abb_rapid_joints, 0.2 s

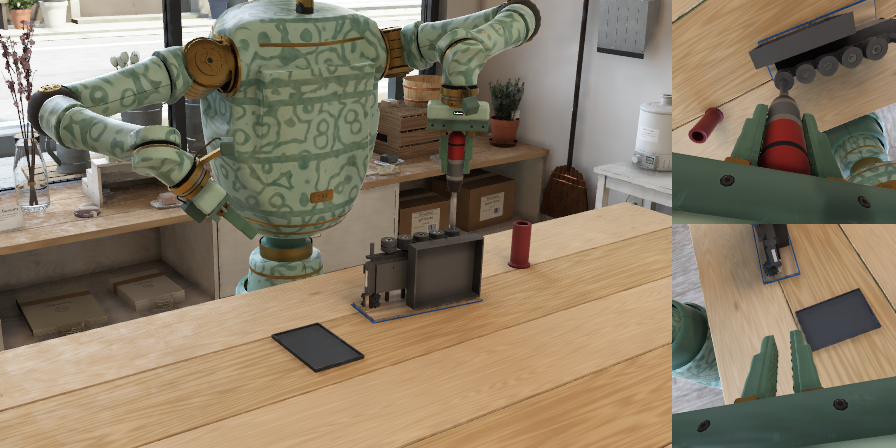R joints 34 81 -31 106 144 -79 133, 431 -330 197, 13 69 -71, 98 -18 0, 14. L joints 118 25 -105 99 136 -98 60, 477 88 257, 0 1 -100, -65 -76 -1, 31. Torso joints 293. Base. Camera 1655 -979 680, -78 53 -32, 56 83 1
T_ROB_R: MoveAbsJ [34.0,81.1,-30.8,106.0,144.3,-78.6,132.7], vmax, fine, tool0;
T_ROB_R: g_MoveTo 13.8;
T_ROB_L: MoveAbsJ [118.5,25.0,-104.9,99.4,136.3,-97.6,60.1], vmax, fine, tool0;
T_ROB_L: g_MoveTo 31.3;
Set_torso [292.9];
Set_base [0.0,0.0,0.0];

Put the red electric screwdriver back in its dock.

T_ROB_R: MoveAbsJ [34.0,81.2,-30.8,106.2,144.3,-78.5,132.7], vmax, fine, tool0;
T_ROB_L: MoveAbsJ [119.1,25.0,-104.9,99.3,137.2,-98.3,60.1], vmax, fine, tool0;
T_ROB_L: g_MoveTo 0.2;
